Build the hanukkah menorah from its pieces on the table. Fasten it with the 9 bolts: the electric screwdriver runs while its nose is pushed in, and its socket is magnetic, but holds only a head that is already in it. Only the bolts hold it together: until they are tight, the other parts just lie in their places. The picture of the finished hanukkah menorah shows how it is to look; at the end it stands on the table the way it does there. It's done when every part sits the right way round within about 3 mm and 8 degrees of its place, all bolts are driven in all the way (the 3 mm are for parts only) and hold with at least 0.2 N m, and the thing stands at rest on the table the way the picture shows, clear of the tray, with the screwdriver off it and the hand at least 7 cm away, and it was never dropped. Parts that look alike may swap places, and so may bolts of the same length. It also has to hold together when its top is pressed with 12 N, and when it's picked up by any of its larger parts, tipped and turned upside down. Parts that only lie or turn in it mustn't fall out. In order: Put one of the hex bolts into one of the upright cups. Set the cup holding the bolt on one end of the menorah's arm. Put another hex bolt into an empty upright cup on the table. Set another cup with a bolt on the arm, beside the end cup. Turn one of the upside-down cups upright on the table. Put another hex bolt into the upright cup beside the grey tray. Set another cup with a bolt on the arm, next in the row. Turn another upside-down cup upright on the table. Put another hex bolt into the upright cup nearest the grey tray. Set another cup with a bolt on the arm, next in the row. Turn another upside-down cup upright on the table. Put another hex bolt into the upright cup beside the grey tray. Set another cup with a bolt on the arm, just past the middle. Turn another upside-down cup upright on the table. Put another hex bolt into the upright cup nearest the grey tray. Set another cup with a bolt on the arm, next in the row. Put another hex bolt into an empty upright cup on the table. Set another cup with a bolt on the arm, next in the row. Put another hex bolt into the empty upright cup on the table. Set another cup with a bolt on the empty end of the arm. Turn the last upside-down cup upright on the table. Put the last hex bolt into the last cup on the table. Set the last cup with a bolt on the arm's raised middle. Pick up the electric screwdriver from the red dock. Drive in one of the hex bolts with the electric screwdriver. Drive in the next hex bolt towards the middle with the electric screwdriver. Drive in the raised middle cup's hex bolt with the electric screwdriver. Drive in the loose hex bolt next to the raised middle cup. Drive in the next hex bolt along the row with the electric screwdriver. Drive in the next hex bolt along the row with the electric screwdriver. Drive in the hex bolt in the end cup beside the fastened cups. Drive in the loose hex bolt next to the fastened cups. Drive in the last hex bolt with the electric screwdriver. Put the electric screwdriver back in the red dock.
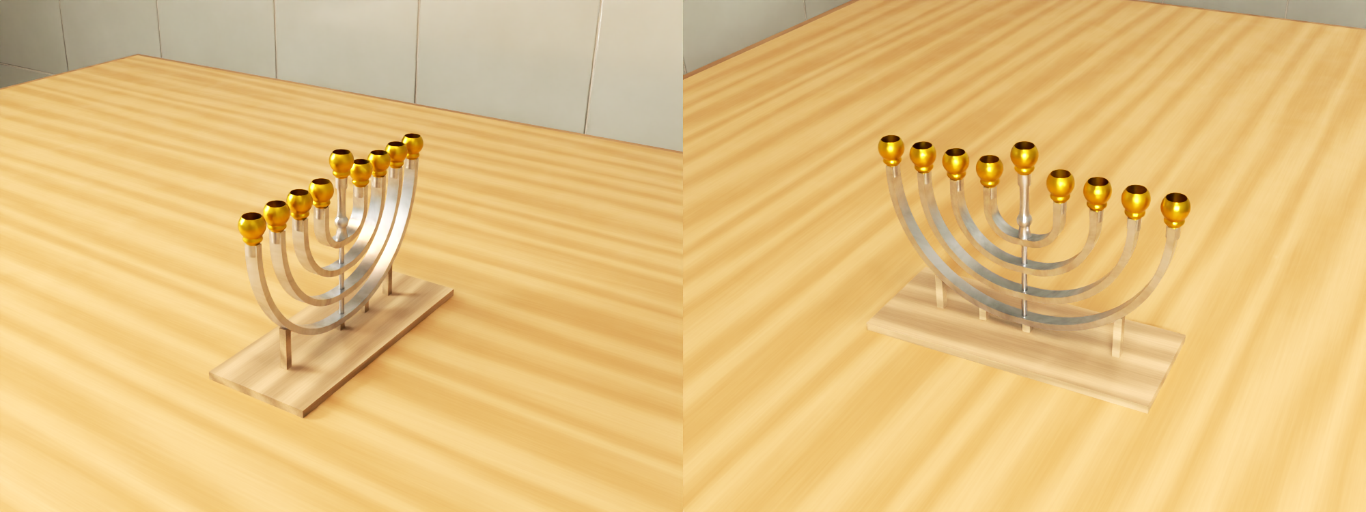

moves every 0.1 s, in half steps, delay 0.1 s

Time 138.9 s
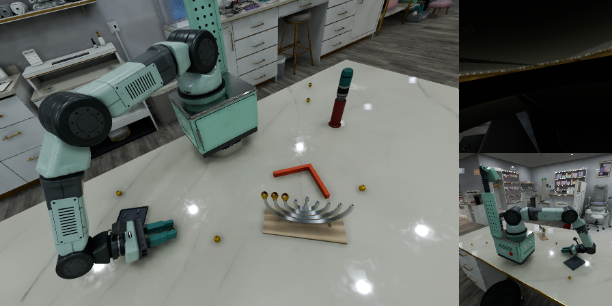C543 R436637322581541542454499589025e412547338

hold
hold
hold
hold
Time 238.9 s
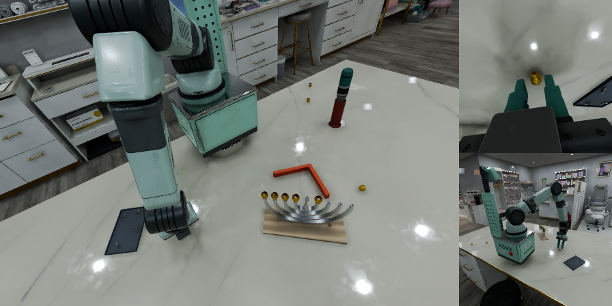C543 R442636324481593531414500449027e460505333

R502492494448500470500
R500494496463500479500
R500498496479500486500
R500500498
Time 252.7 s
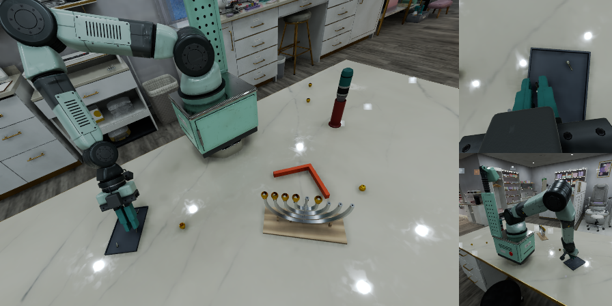C543 R404635324518583447405500469011e380515392

R498508500469500490500
R500512502477502492500
R500514500484502495500
R500510500
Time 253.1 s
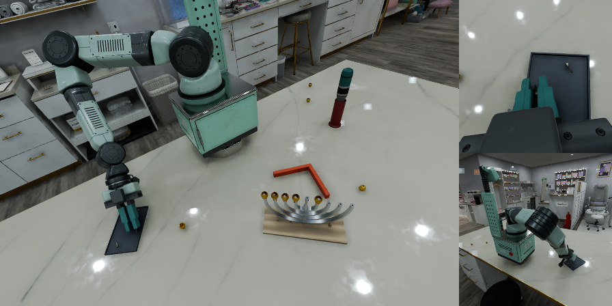C543 R404637324522567429405500470011e372536416

R500504500498500500496
hold
hold
hold
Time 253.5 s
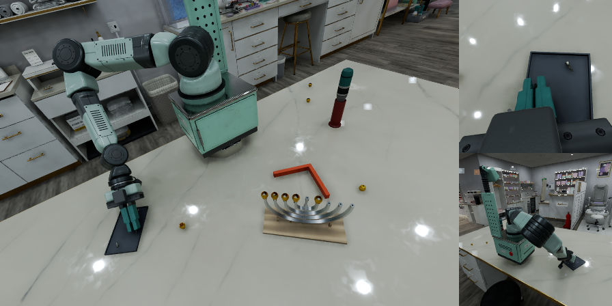C543 R404638324523564427405500470007e372541420

hold
R500502502500500500497
hold
hold
hold
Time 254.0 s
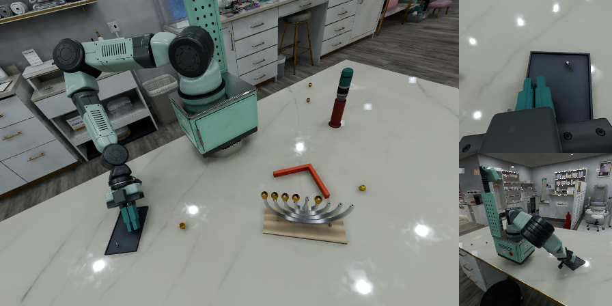C543 R404638324523564427405500470006e372541420

R500502500500500500507
hold
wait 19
R500500500
R502492500502498500500
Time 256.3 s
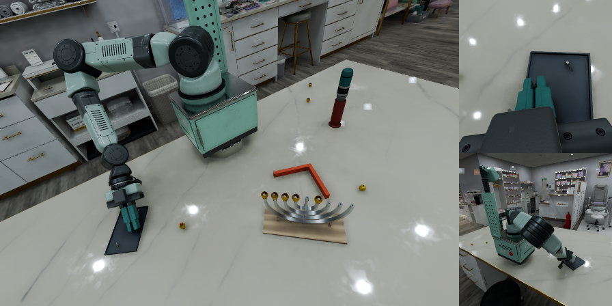C543 R404638324523564427405500470006e372541420

R504480500504496500500
R516470499516490505500
R530466496529482510500
R541474493539476517500
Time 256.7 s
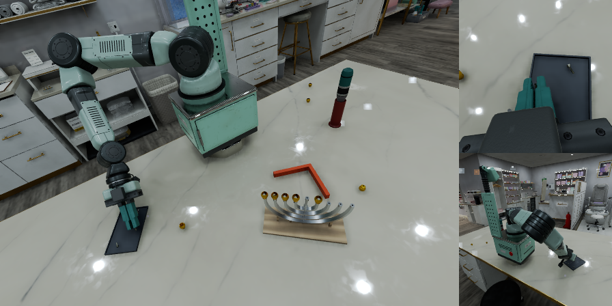C543 R405635324524568431406500467006e372533416

R549486494545472521500
R549494494544472523500
R548496496542472525500
R550496496542470527500
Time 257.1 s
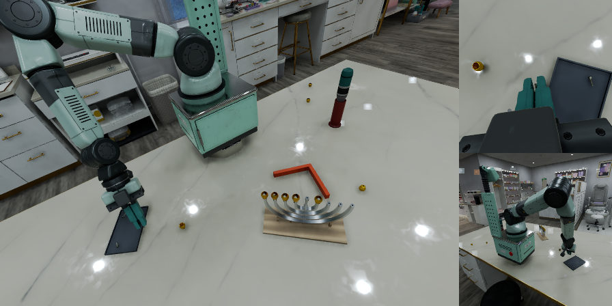C543 R414631323524588459414500450006e387507383

R550498496540470529500
R550500496540470533500
R550500498536472535500
R552498496533470537500
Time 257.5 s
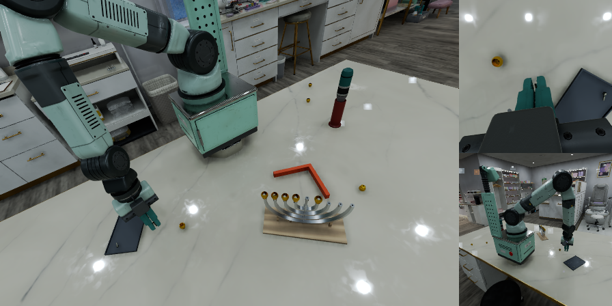C543 R425631323510599490426500432006e416495355

R552498498533472539500
R554500500531470540500
R550502500529470542500
R546504499525474540500
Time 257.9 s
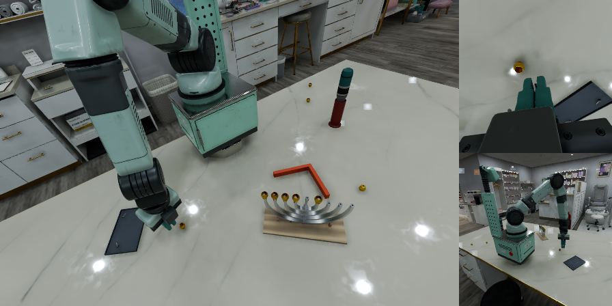C543 R436630322482598512442500418006e452495339

R544506499521476538500
R532510500514482529500
R518516501507488517500
R506514500
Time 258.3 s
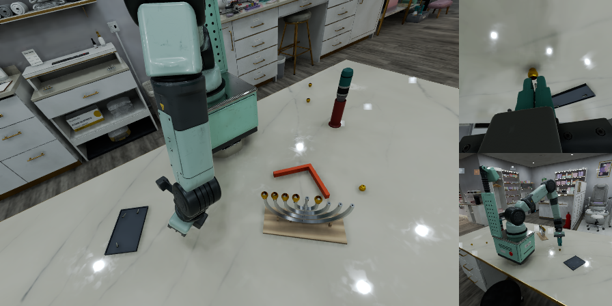C543 R445631322455587521457500410006e478503335

R502508500
R502502500500500500500
hold
hold
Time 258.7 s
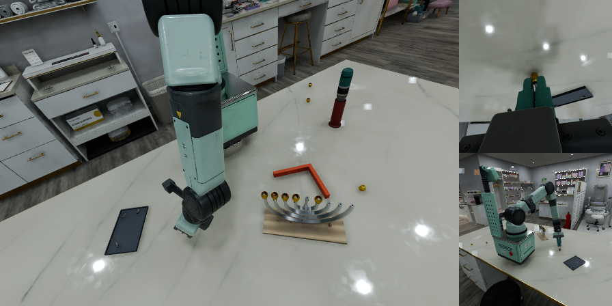C543 R445633322452585521459500409006e481505334

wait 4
R496500502
R487500507
R481504509502500500500
R485510507
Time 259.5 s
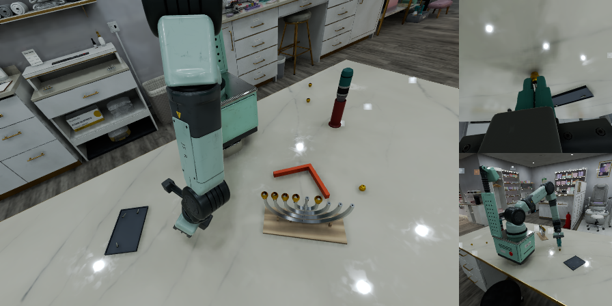C543 R444633323452585521459500409006e481505334

R494516504
R498518502
R500514500
R500506500
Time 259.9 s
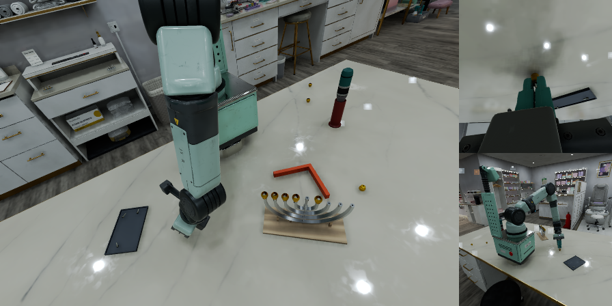C543 R442636324452585522459501409006e481508333

hold
hold
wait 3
R500500500500500500520
hold
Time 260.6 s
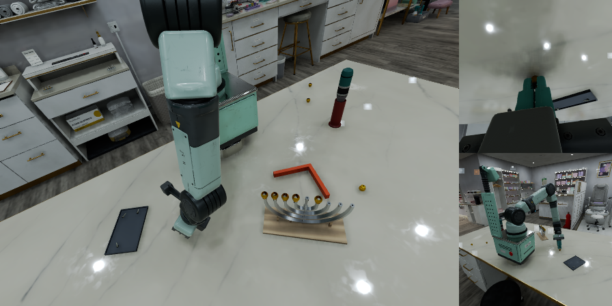C543 R442637324452585522459500409006e481509333

hold
hold
hold
R496504502
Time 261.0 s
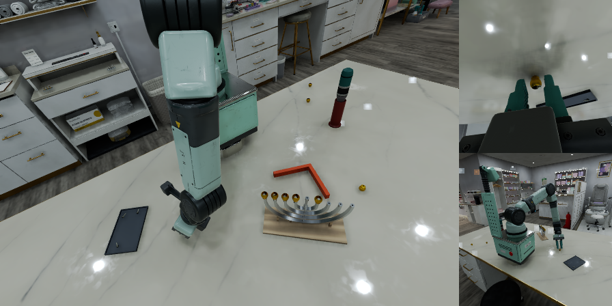C543 R442637324452585522459500409026e481509333

R490508505
R485510507
R487510507500500500488
R492506505
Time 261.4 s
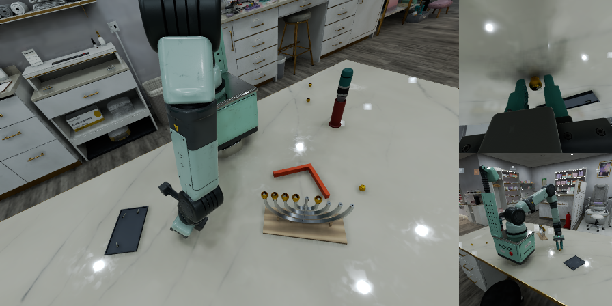C543 R440639325452585522459500409026e480510332

hold
hold
hold
R500496500
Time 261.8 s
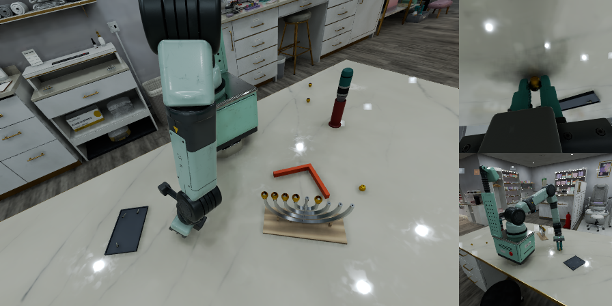C543 R440639325452585522459500409017e480511332

R500492500
R500486500
R500484500
R500488500
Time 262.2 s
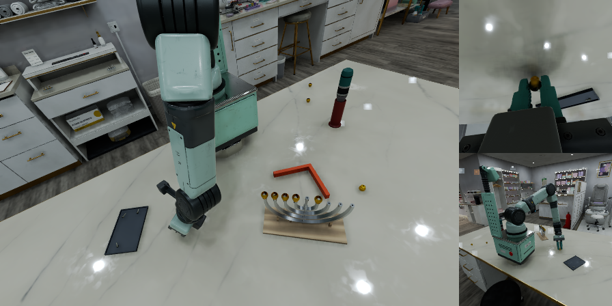C543 R440637325452585522459500409017e480509332

R500494500
hold
hold
Re510502501
hold
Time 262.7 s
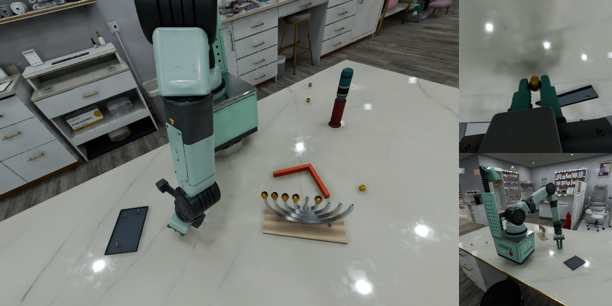C543 R440636325452585522459500409017e480508333

hold
R500498500494500500500
R500494500480500501500
R500488500470500500500
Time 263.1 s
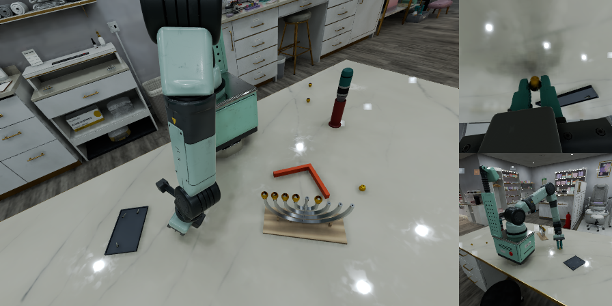C543 R440636325452586521459499409017e481508333

R500486500466500497500
R500490502468500498500
R500496502468500500500
R500498500468500500500
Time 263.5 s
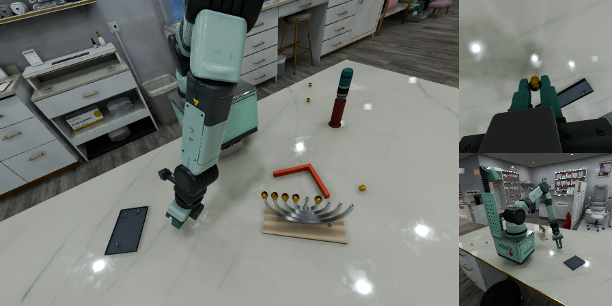C543 R440634325454589501459479411017e497507339

R500498498472500500500
R502500498476500500500
R500500498482500501500
R500500498488498499500
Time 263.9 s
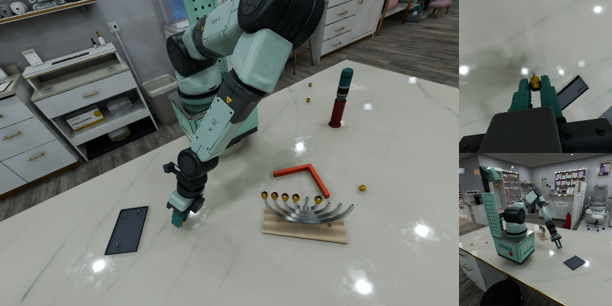C543 R440633325454587481459460418017e518520346

R500500500494500500500
R500500502504500500500
R500500502518500501500
R500502502530500500500
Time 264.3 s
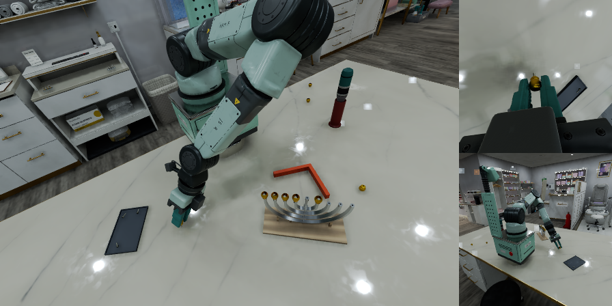C543 R440633325454586479459458419017e519520346

R500500502536500501500
R500498500538500501500
R500498498538500501500
R498498498536500501500
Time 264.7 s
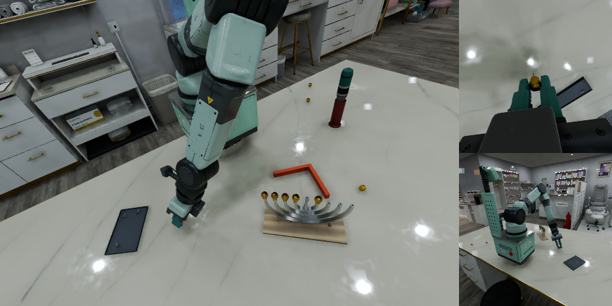C543 R440634326453588500459478411017e498507339

R500498498532500500500
R500498500524500502500
R500500502512500501500
hold
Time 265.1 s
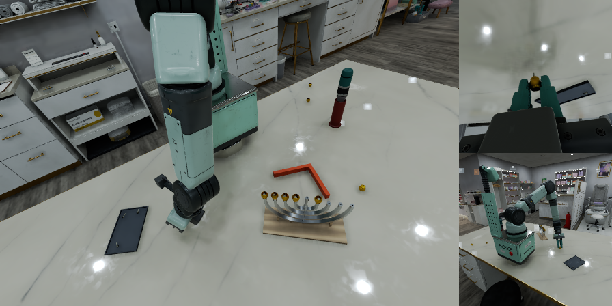C543 R440633325452586520460499409017e479504334

hold
hold
hold
hold
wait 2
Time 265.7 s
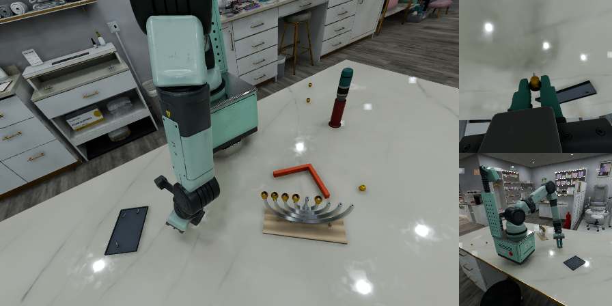C543 R440633325452585521460500409017e478505334

R504494500
R508482499
R522464498
R540448497502498500500
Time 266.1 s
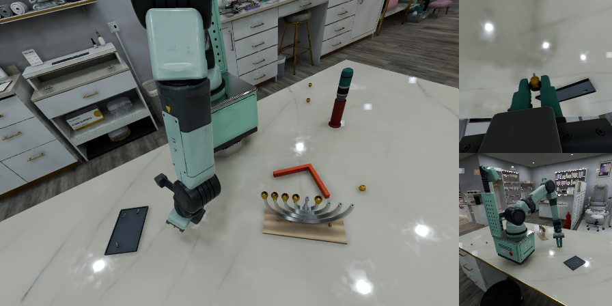C543 R441630325452585521460500409017e479503335

R559434494502496500500
R571430491500496500500
R577430492500496500500
R577430492502496500500
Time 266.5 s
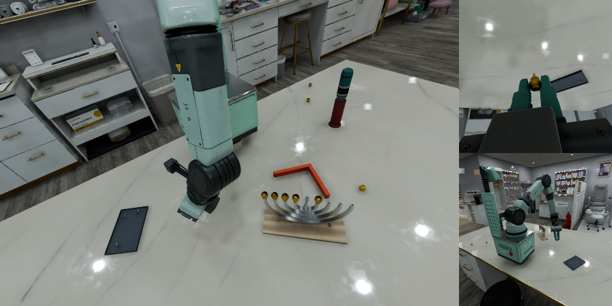C543 R454617324452585520462500407017e482492343

R579432492500496500500
R583434492500496500500
R585438494500496500500
R589444495502496500500
